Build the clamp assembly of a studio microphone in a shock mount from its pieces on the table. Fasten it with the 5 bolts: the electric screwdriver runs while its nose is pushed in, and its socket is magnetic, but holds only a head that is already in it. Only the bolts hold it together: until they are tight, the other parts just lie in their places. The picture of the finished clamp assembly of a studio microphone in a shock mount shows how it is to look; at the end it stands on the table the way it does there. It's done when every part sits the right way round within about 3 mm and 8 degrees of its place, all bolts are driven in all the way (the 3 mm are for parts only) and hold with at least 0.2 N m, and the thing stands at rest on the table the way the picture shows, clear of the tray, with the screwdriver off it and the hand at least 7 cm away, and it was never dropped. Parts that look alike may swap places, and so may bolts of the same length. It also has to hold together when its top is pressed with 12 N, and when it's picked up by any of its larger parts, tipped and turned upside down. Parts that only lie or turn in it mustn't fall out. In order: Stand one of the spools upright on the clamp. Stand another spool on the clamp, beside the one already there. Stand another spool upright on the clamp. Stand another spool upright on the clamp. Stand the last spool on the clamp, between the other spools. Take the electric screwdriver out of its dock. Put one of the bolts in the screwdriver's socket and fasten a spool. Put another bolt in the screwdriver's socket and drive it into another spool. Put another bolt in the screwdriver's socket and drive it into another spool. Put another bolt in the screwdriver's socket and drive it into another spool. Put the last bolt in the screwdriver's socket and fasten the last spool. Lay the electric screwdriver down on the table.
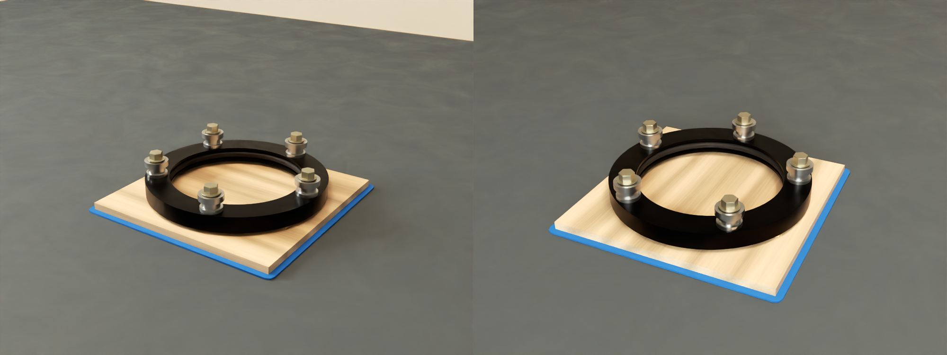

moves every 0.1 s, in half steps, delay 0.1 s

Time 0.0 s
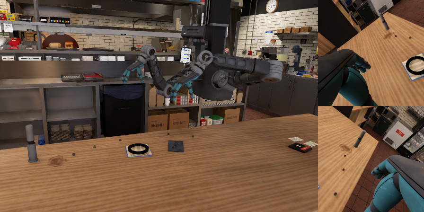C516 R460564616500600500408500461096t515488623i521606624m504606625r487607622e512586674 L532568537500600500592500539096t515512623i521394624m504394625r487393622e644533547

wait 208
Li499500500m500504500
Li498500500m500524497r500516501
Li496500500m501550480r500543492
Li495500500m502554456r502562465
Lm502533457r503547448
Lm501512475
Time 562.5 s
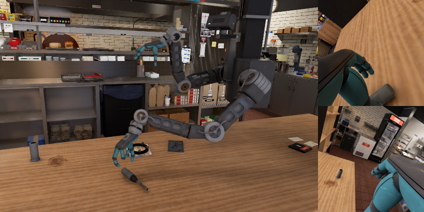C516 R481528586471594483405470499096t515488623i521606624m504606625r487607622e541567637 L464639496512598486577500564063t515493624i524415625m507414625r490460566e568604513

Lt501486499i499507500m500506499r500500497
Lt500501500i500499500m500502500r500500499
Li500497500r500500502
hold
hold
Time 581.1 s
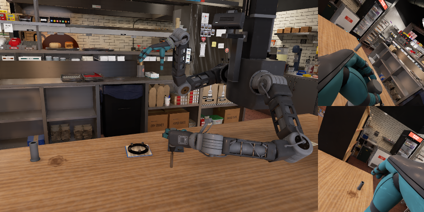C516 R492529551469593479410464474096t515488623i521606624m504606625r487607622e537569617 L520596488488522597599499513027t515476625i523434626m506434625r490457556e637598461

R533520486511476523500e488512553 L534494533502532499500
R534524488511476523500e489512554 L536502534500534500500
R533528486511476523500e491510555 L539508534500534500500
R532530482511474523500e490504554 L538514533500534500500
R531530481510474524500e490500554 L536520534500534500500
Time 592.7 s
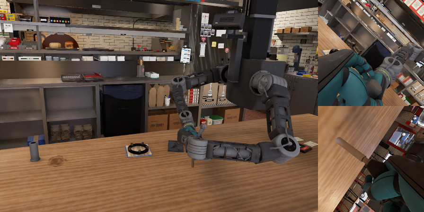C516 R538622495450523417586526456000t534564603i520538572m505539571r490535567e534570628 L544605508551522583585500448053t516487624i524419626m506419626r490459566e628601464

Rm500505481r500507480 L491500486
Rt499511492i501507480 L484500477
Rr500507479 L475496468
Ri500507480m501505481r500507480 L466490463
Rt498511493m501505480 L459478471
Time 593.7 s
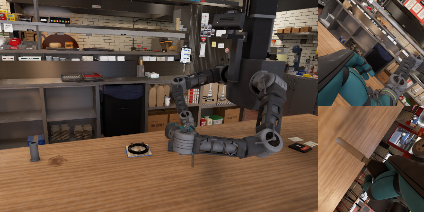C516 R538622495450523417586526456000t535564603i520537572m506538571r490535567e534570628 L528594498551522583585500448053t516487624i524419626m506419626r490459566e611596465

L489486501
hold
L500500500
Rm500505480
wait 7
Rt497511493
hold
hold
hold
Rt498511493
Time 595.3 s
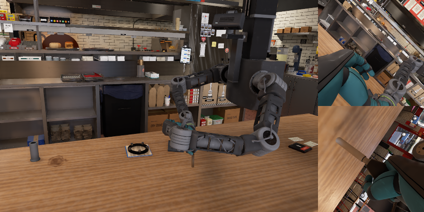C516 R538622495450523417586526456000t535563604i520537572m505538571r490535567e534570628 L526592499551522583585500448053t516487624i524419626m506419626r490459566e608595466

hold
hold
hold
hold
hold
hold
hold
hold
hold
Rt499511493
hold
hold
hold
hold
hold
hold
Rt498511492m501505480r501507480
hold
hold
hold
hold
hold
Rr500507480
hold
hold
hold
Rt497511494
hold
hold
hold
hold
Rt498511492
hold
hold
Rm500505479
Rr499507480
hold
hold
hold
hold
hold
hold
Rr500508480
hold
hold
hold
hold
hold
Rt499511493
hold
Rr501508480
hold
hold
hold
hold
hold
Rr500507480
hold
hold
hold
hold
Rm501505480
hold
hold
Rt499511492
hold
hold
Rr499507480
hold
hold
hold
Rt498510493
hold
hold
Rt498510494r500508480
hold
hold
hold
Rm500505479
hold
Rt498510494
hold
hold
hold
hold
hold
hold
hold
hold
Rr501508480
hold
hold
hold
hold
hold
Rr500507480
hold
hold
hold
hold
hold
hold
hold
Rt499511493
hold
Rr499507480
hold
hold
hold
hold
hold
Rr500508480
Rt498511492
hold
hold
hold
Rm501505480
hold
Rt498510494
hold
hold
Rr500508480
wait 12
Rm500505479
hold
hold
hold
hold
hold
hold
hold
Rr501508480
hold
hold
hold
hold
hold
Rr500507480
hold
hold
hold
hold
hold
hold
hold
hold
hold
Rr499507480
hold
hold
hold
hold
hold
Rr500508480
hold
hold
hold
hold
hold
hold
hold
Rm501505480
hold
hold
Rr501508480
hold
hold
hold
hold
hold
Rr500507480
Li500499500m500502499
Lt499506501i498492501m499514493
Lt499515501i495483500m498527479
Lt500521499i495479498m499531462
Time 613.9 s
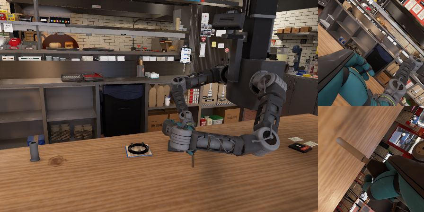C516 R538622495450523417586526456000t536564603i520537572m506538571r491534567e534570628 L526592499551522583585500448053t515489624i523417626m506424623r490459566e608595466

Lt501518498i494484497m501522462
Lm501509473
Lt500505499
Rm500505479 Lm500500494
Rr499507480
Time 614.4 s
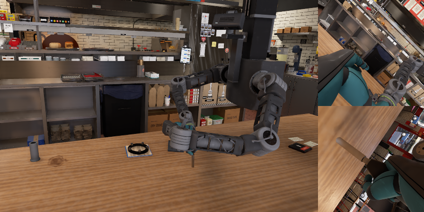C516 R538622495450523417586526456000t536564603i520537572m506538571r491534567e534570628 L526592499551522583585500448072t515512623i516394624m506456576r490459566e608595466

hold
hold
hold
hold
hold
Rr500508480
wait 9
Rr501508480
hold
hold
hold
hold
hold
hold
Rr500507480
hold
hold
hold
hold
hold
hold
R500494504500498500500
R503488514500494500500
R501474530503490501500
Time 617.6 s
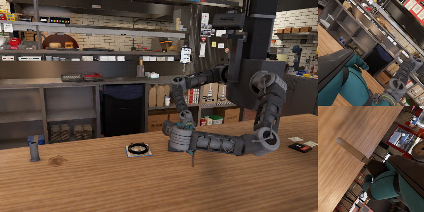C516 R538621496451523416586526457000t536564603i520537572m505538571r491534566e534570629 L526592499551522583585500448072t515512623i516394624m506456574r490459566e608595466

R503458547503484501500
R505444560504478503500
R511436568504476503500m501505480r499507480
R513430572502474504500
R513432572502472504500
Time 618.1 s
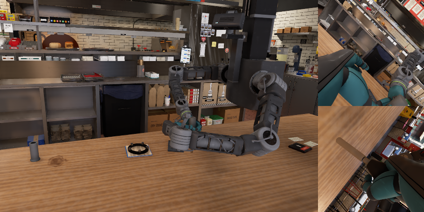C516 R541608510466523409592529473000t536564603i520537572m505538571r490534566e529553640 L526592499551522583585500448072t515512623i516394624m506456574r490459566e608595466

R511432573504472503500
R512432570504474503500
R513436567504474503500
R510442562504476503500r500508480
R505452551502480504500
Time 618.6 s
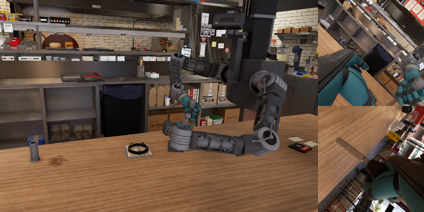C516 R545591529488524404595532496000t536564603i520537572m505538571r490534566e531532655 L526592499551522583585500448072t515512623i516394624m506456574r490459566e608595466

R503468534501486502500
R502482517503492501500
hold
hold
R500500500r501508480
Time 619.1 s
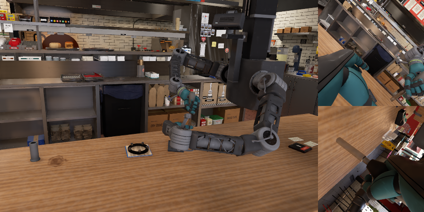C516 R546584536496525403594534505000t536564603i520537572m505538571r490534566e534525661 L526592499551522583585500448072t515512623i516394624m506456574r490459566e608595466

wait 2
B502494492
B503483475
B505471458
B508464450
B508465452
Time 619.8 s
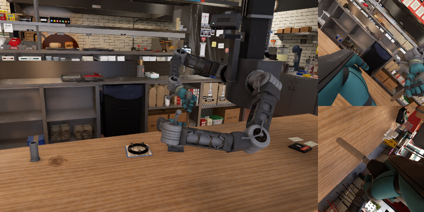C516 R541585547489524404594534498000t536564603i520537571m506538571r491534566e536526674 L518592512557522579581499442072t515512623i516394624m506456574r490459566e597595474

B507474463
B504488481
hold
hold
hold
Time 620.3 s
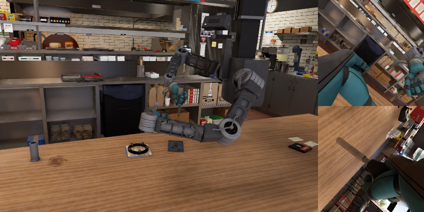C516 R531585570479525405593534488000t536564603i520537571m506538571r491534566e541526695 L504592537566522572574500433072t515512623i516394624m506456574r490459566e579595490

Rr500508480
hold
hold
hold
Rm500505480
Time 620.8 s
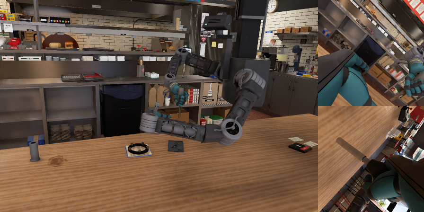C516 R531585569479525405593534488000t536564603i520537571m506538571r491534566e541526695 L505592536565522573575500433072t515512623i516394624m506456574r490459566e579595489

hold
hold
hold
Ri501507480 L501504502499500503500t500484502i500511502
L505512506496502506500t500483500
L510522515494506510500t500486497i500513499
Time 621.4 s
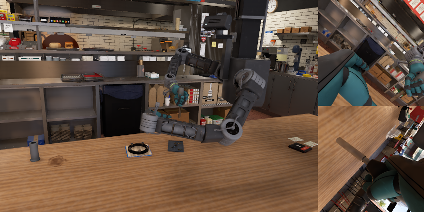C516 R531585569479525405593534488000t536564603i520537571m505538570r491534566e541526695 L505592536565522573575500433067t515509624i515397625m506456574r490459566e580595489

L511532523490508516500t500491492i500511492
L515542531486510522500t500489484i499512486
L519550535484512526500t501489486i501511485
L518554538482514527500t501489490i501510490
Rm501505480 L517556539483514528500t501490497i502510496
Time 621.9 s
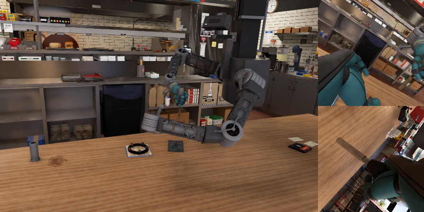C516 R531585569479525405593534488000t536564603i520537571m505538570r491534566e541526695 L509602543565541564568505427032t516485610i515420612m506456574r490459566e581598490

L515554540483512528500t501488499i501509499
L517556539483512528500i501512500
L517558536483514528500i500505500
L518556538483514528500t500497500i500505500
L519556540483512528500t499502500i500502499
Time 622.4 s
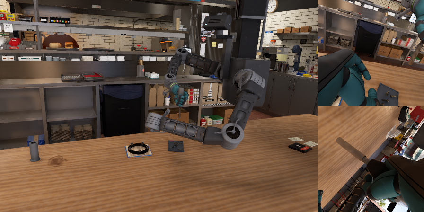C516 R531585569479525405593534488000t536564603i520537571m505538571r491534566e541526695 L513619552558567547557508418010t517471607i517435608m506456574r490459566e584601492

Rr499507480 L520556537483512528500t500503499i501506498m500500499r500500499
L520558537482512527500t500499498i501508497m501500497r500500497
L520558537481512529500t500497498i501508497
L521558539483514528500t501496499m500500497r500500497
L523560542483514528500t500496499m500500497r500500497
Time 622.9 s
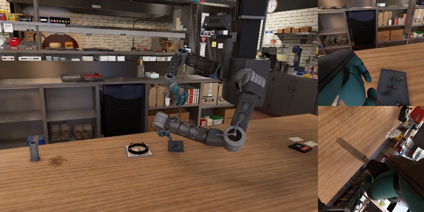C516 R531585569479525405593534488000t536564603i520537571m505538571r490534566e541526695 L518636562542587527544507410005t517470605i519443606m507456571r490459564e588605493

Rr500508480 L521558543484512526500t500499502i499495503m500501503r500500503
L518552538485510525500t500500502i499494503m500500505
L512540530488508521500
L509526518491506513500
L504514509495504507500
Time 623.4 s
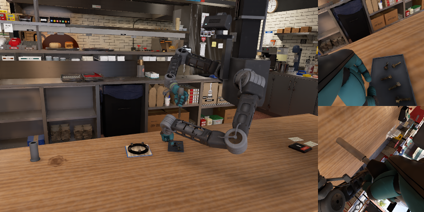C516 R531585569479525405593534488000t536564603i520537571m505538571r490534566e541526695 L523651572522597510533503405004t518467606i518439608m506457574r490459566e592608495

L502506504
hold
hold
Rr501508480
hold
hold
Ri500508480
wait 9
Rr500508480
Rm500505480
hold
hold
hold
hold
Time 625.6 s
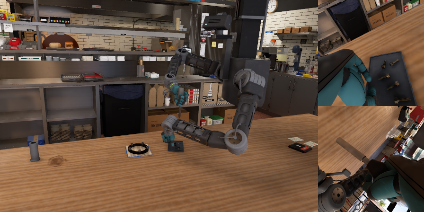C516 R531585569479525405593534488000t536564603i520537571m505538570r491534566e541526695 L523653573519598508531502405004t518467606i518439608m506457574r490459566e592609495

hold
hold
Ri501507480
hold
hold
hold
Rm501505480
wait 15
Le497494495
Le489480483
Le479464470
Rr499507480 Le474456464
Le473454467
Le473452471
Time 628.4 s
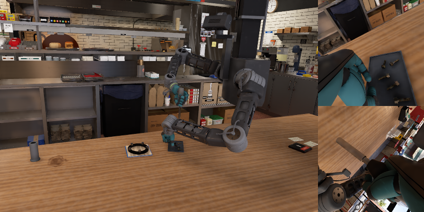C516 R531585569479525405593534488000t536564603i520537571m505538570r490534566e541526695 L523653573519598507531501405004t518467606i518439608m506457574r490459566e588602490

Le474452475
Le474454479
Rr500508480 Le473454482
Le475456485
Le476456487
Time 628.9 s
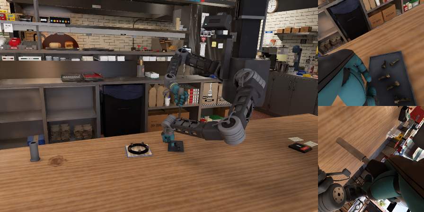C516 R531585569479525405593534488000t536564603i520537571m505538570r490534566e541526695 L523653573519598508531501405005t518467606i518439608m506457574r490459566e581589483

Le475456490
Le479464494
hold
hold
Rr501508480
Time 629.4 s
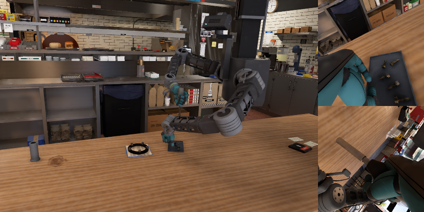C516 R531584569479525405593534488000t536564603i520537571m505538570r490534566e541525695 L523653573519598508531501405005t518467606i518439608m506457574r490459566e576580481

hold
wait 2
Lt500501500i500499500
L501498502500504500500
L503496505498510501500
L505494511496518502500
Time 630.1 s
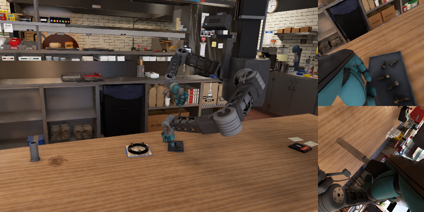C516 R531585569479525405593534488000t536564603i520537571m505538570r491534566e541526695 L523652573520598507529501404006t518468606i518438608m506457574r490459566e575580482

Ri500508480 L506494517495524503500
L510494520494530501500
L510494520494534501500
L511494519496536500500e468496526
Rm500505480 L511494519496536500500
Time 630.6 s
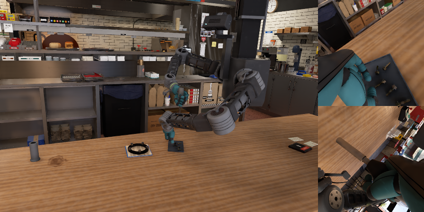C516 R531585569479525405593534488000t536564603i520537571m505538570r491534566e541526695 L526651577519598497503497400006t518468606i518438608m506456574r490459566e570581487

L508494516496534502500
Rr500508480 L508496516496534502500
L508498516496536502500
L507498519497536499500
R501498502 L507498519497536499500
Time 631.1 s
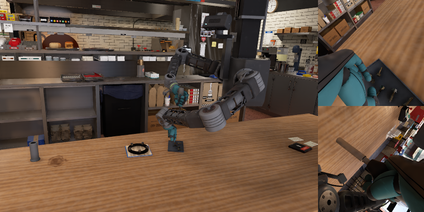C516 R531585569479525405593534488000t536564603i520537571m505538570r491534566e541526695 L528650582515598488469493405006t518468606i518438608m506456574r490459566e562581494

R504496505502496499500 L506500517497536499500
R511492514502490499500 L505500515500534500500
R518488523500482500500 L506500513500534500500
R525482532500474500500 L506500513499536498500
R531478541502468499500m501505480 L506502513499536498500e475496536
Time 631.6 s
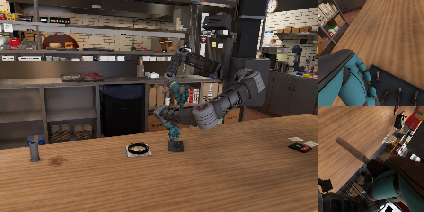C516 R535583572489524404594534497000t536564603i520537571m505538570r491534566e542525696 L530650585511598483440493421006t518468606i518438608m506456574r490459566e556582504

R533476544502464499500i501507480 L504502513501534497500
R534476542500462500500 L503502512500534496500
R531476536501464502500 L503502512500536496500
R528480531502468499500e502486495 L503500512503536496500
R522486523502476499500 L501502511502534495500
